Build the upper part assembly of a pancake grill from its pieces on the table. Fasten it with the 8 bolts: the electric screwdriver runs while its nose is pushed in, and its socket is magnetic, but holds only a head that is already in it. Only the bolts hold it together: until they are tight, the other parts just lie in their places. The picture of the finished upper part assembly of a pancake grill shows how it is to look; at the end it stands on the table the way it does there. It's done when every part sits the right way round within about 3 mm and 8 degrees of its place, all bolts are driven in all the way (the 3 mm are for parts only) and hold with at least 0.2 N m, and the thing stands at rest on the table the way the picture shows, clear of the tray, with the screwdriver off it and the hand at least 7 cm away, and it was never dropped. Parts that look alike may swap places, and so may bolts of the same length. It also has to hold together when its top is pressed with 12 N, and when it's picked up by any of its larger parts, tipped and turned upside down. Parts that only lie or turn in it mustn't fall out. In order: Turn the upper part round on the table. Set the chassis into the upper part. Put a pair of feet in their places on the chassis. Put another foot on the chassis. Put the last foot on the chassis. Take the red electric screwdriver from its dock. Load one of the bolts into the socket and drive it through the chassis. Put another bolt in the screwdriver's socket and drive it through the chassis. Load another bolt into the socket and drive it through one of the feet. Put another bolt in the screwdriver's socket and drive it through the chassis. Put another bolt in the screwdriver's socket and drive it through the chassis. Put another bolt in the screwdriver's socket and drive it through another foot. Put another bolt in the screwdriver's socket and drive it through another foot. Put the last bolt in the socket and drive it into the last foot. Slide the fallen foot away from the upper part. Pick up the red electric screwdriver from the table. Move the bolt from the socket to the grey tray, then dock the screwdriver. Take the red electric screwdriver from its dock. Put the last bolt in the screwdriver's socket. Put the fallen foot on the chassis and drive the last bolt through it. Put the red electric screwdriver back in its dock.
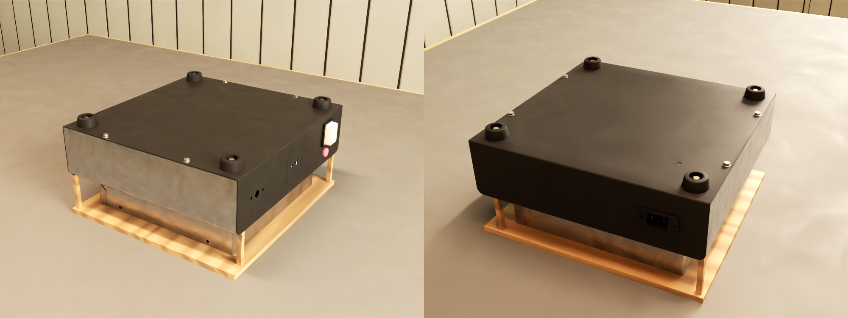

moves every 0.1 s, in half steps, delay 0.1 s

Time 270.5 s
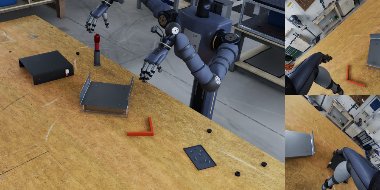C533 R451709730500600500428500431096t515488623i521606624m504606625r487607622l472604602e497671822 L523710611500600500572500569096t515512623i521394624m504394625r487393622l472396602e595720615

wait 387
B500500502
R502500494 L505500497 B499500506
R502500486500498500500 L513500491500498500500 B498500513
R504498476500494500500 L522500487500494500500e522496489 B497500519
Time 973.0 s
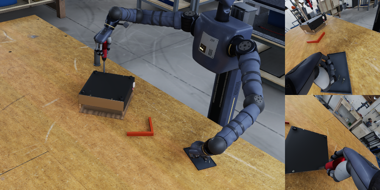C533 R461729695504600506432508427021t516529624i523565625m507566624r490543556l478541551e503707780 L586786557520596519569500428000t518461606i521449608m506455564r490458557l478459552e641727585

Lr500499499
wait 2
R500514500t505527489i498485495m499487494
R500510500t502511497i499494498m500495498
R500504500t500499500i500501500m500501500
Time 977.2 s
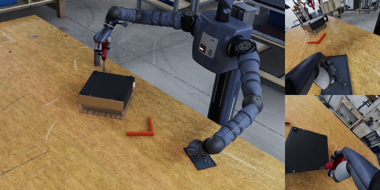C533 R461728695506600508432510427022t515529623i524566624m506567624r490542556l478542551e502706779 L583785561522594525571502430000t519461606i520449608m506455563r490457556l478458551e640728586

R502466501 L465480559528488489500
R507462498499498502500t501519494 L464478565530486488500
R513462491500494500500 L461480568530486488500e490512506
R526466482500488500500 L461480568531484486500
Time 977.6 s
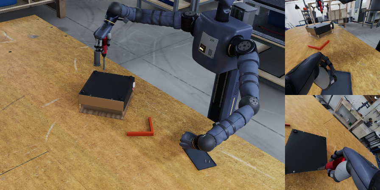C533 R462722694505600507433509427022t515529623i524566625m506567624r490542556l478542551e502704778 L576780575526585546578510438000t518461606i519449608m506455563r490457556l478458551e637731587

R541472472500480500500 L459478567531484486500
R556480463500474500500 L461480568530486488500
R566486456500468500500 L462480569530486488500
R572490456500464500500 L463480567530486488500
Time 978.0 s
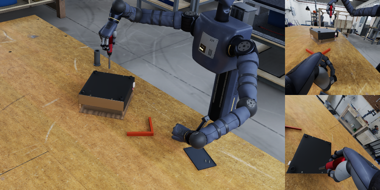C533 R471717688504600508445509417022t515529623i524566625m506567624r490542556l478542551e501702774 L567775590528570566585514449000t518461606i519449608m506455563r490457556l478458551e635734589

R575492454500464500500e495496474 L463482567530484488500e501520511
R573492452500464500500 L463482567530484488500
R574492450500464500500 L465480567530486488500
R573494452500464500500 L462480569530486488500
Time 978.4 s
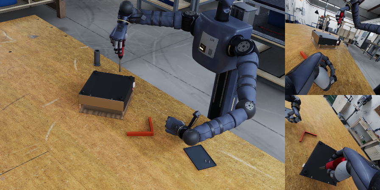C533 R487716678501600509470509405022t515530623i524566625m506567624r490542556l478542551e500702768 L559770605526550583591515462000t519461606i519449608m506455563r490457556l478458551e635739591

R573494454498464499500 L460480570530484488500
R573494454499464498500 L460480572530484488500e507526512
R575496452501464498500e499496452 L463480575530484488500
R573496452500466500500t500519494 L465482573531486486500
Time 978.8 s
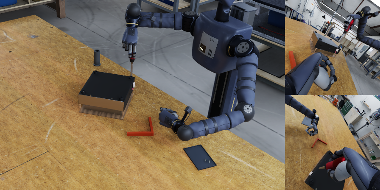C533 R502715667500600509496509400022t515530623i524566625m506567624r490542556l478542551e499703758 L550765621520528594596513476000t519461606i519449608m506455563r490457556l478458551e636745594

R573494454500466500500 L464482571530486488500
R572494456500464500500 L464482569530484488500e506548531
R572492456498464499500 L466482570530484488500
R572494456498466499500 L469484568528486487500e506546537
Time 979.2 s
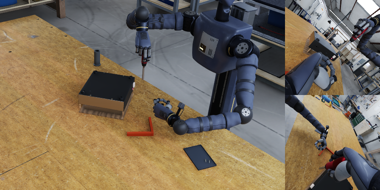C533 R518714657497600509522509403022t515530623i524566625m506567625r490542556l478542551e500702746 L541760636511504599599508488000t519461606i519449608m506455563r490457556l478458551e637752599

R567496458500468500500 L470482562526486488500e501544542
R555502465500474500500t501519494 L474486551521488491500
R540506474500482500500 L482490536516492494500
R525508484500488500500 L490494522509496496500
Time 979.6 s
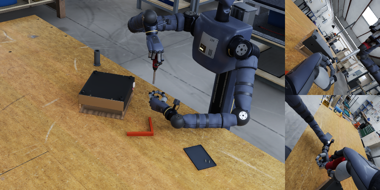C533 R531714649495600508543509410022t515530623i524566625m506567625r490542556l478542551e502702734 L535756648502486599600501498000t519461606i519449608m506455563r490457556l478458551e637761607

R510508492 L495498509505498497500
R504506499 L499498502
hold
hold
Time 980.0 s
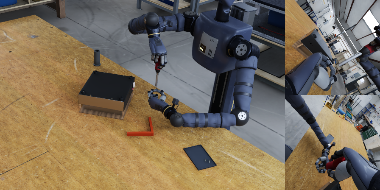C533 R533716647494600508546510412022t515530623i524566625m506567625r490542556l478542551e503703731 L534755650501482598600500499000t519461606i519449608m506455563r490457556l478458551e637762609

R500498500
hold
hold
hold
hold
hold
hold
hold
Rm500493498
Lt501489493
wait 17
Rt502519493
hold
hold
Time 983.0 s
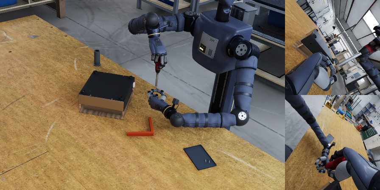C533 R533716647494600508546510412022t515530623i524567625m506567625r490542556l478542551e503703731 L534756650501483598600500499000t519461606i519449608m506455563r490457556l478458551e637762609

hold
hold
hold
hold
hold
Rt501519494
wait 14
Lt502483489i504516487
Lt502482488i504517486
Lt502480487i504519485
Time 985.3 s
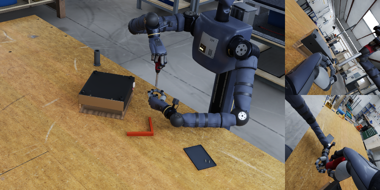C533 R533716647494600508546510412022t515530623i524567625m506567625r490542556l478542551e503703731 L534756650501483598600500499000t519461606i519449608m506455563r490457556l478458551e637762609

hold
hold
hold
hold
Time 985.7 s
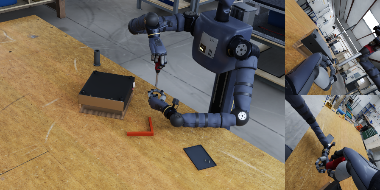C533 R533716647494600508546510412022t515530623i524567625m506567625r490542556l478542551e503703731 L534756650501483598600500499000t518461607i519449608m506455563r490457556l478458551e637762609

hold
hold
hold
hold
hold
hold
hold
hold
hold
hold
Rt501520493
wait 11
R501500502
R503502503
R503506505
R505510505
R505512505
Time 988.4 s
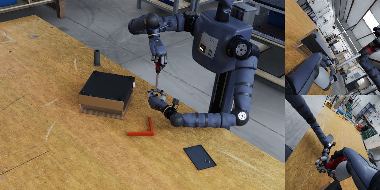C533 R534717648494600508546510412022t515530623i524567625m506567625r490542556l478542551e503703731 L534756650501483598600500499000t518461607i519449608m506455563r490457556l478458551e637762609

R505514504 L499498502
R504510501498506499500
R502508501498512499500
R499504502500518500500e497494512
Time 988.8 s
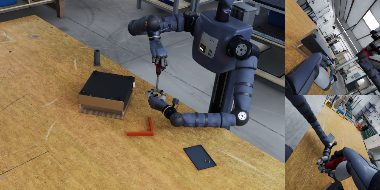C533 R535720648495600507544509411022t515530623i524567625m506567625r490542556l478542551e503705733 L534755650501483598600500499000t518461607i519449608m506455563r490457556l478458551e637762609

R499502502500526500500 L502500501
R502500501500532500500 L502498501
R502502501500536500500i498492498 L500498500
R502500501500538500500
